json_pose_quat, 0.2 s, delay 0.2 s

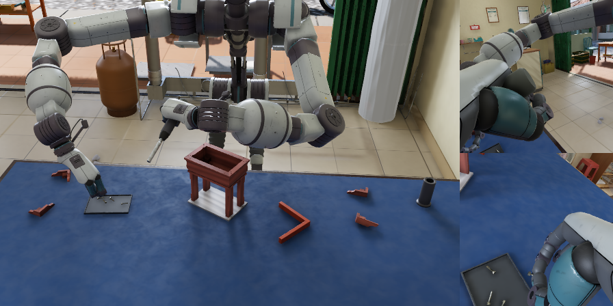R 683 -418 838, -16 12 -98, 74 67 -4, 0, tips 25 50 133, 29 66 135, 9 56 79. L 564 -165 1044, -56 -20 -80, 21 91 -37, 0, tips 47 -80 126, 30 -52 80, 8 -50 80. Base. Camera 1868 103 1803, -83 -6 -55, -7 100 0
{"right": {"position": [0.683, -0.418, 0.838], "rotation": [0.098, -0.408, -0.908, -0.023], "gripper": 0.000, "thumb": [0.025, 0.050, 0.133], "index": [0.029, 0.066, 0.135], "middle": [0.009, 0.056, 0.079]}, "left": {"position": [0.564, -0.165, 1.044], "rotation": [0.275, -0.155, -0.937, 0.151], "gripper": 0.000, "thumb": [0.047, -0.080, 0.126], "index": [0.030, -0.052, 0.080], "middle": [0.008, -0.050, 0.080]}, "base": [0.000, 0.000, 0.000]}

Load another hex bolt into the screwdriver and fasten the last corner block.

{"right": {"position": [0.701, -0.387, 0.864], "rotation": [0.154, -0.383, -0.910, -0.035], "thumb": [0.027, 0.058, 0.129], "index": [0.029, 0.059, 0.131], "middle": [0.009, 0.055, 0.079]}, "left": {"rotation": [0.272, -0.156, -0.938, 0.150], "thumb": [0.043, -0.092, 0.116], "index": [0.032, -0.056, 0.069], "middle": [0.008, -0.051, 0.077]}}
